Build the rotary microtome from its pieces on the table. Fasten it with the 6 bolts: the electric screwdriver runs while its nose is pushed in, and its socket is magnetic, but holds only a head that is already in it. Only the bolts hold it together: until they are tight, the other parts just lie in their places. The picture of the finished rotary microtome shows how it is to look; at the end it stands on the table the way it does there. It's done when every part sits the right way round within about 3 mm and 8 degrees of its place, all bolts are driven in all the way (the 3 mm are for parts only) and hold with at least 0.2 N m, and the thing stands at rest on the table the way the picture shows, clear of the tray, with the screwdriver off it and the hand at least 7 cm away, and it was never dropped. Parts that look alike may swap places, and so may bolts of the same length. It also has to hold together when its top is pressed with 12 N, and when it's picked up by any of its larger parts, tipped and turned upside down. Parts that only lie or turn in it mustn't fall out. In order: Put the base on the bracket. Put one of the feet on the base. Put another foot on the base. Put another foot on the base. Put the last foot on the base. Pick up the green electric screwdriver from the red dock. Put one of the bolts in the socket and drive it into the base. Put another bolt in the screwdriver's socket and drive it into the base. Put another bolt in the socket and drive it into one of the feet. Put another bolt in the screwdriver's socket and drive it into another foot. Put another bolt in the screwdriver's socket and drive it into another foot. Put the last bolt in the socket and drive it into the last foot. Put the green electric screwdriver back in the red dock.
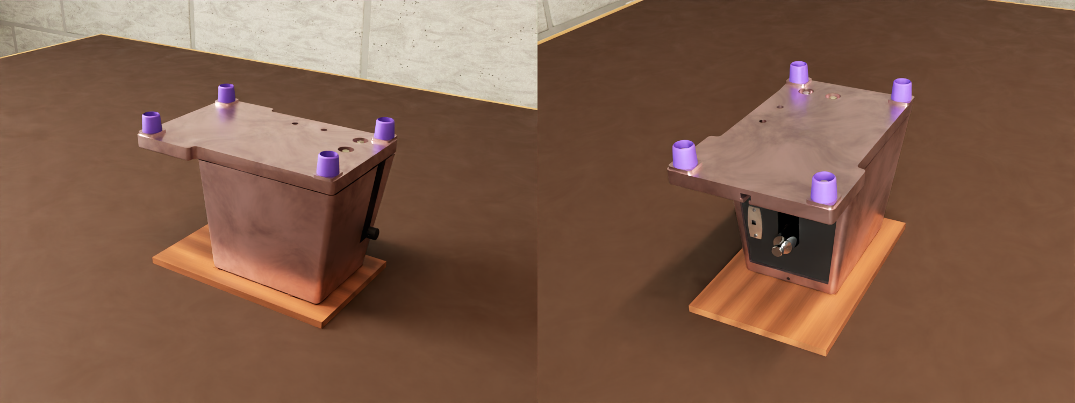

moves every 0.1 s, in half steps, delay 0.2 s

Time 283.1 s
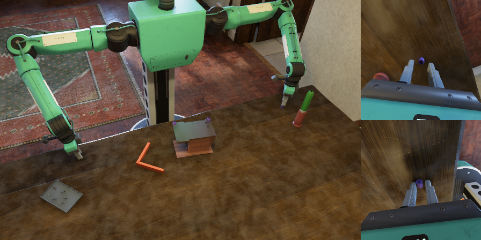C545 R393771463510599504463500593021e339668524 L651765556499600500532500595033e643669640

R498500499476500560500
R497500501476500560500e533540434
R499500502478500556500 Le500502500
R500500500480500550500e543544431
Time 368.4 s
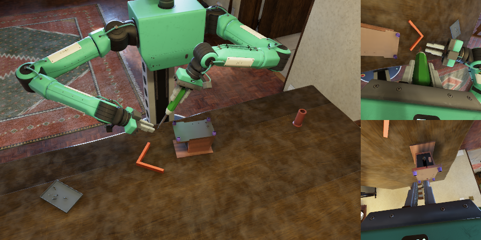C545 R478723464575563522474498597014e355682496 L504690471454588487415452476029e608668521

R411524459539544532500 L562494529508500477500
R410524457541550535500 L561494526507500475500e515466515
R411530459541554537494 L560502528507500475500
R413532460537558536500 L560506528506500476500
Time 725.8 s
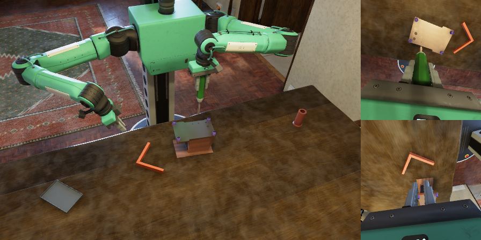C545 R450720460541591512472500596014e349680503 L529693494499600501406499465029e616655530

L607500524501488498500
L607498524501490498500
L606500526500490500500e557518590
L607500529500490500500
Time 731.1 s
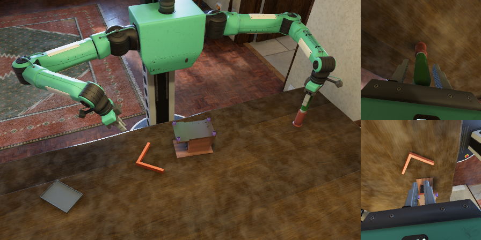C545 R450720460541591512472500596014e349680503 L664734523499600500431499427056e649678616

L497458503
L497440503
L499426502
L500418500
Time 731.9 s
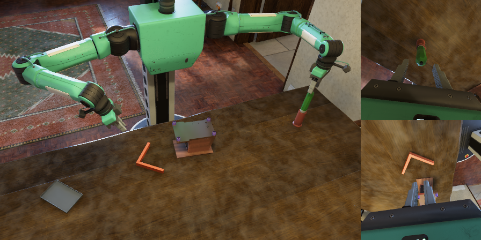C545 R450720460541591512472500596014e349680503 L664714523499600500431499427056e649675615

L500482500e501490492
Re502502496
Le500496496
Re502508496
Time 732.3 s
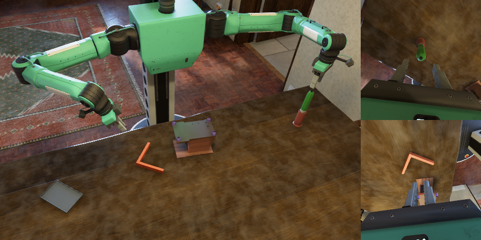C545 R450720460541591512472500596014e349680503 L664706523499600500431499427056e650674613

Le501492498
Re502508496
Le501490498
Re503510497
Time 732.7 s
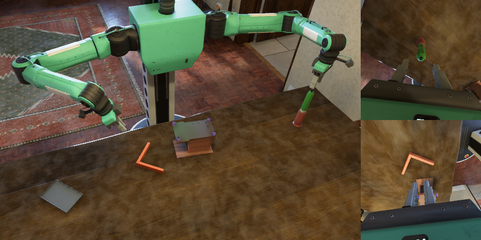C545 R450720460541591512472500596014e349679503 L664707523499600500431499427056e650674613

hold
hold
hold
hold
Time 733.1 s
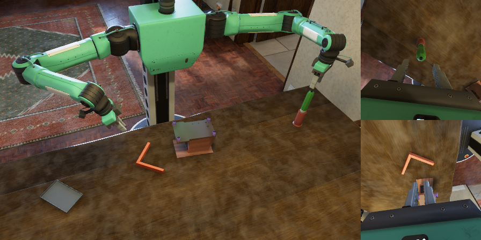C545 R450720460541591512472500596014e349680503 L664707523499600500431499427056e650674613

hold
hold
hold
hold
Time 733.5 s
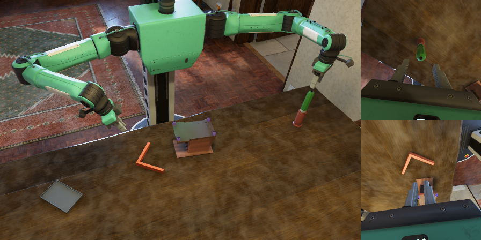C545 R450720460541591512472500596014e349680503 L664707523499600500431499427056e650674613

hold
hold
hold
hold
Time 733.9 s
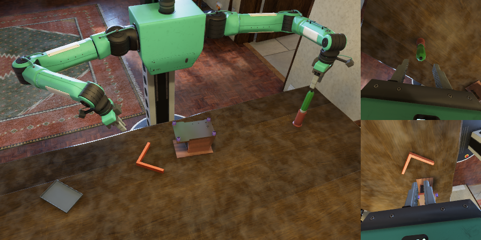C545 R450720460541591512472500596014e349680503 L664707523499600500431499427056e650674613

done
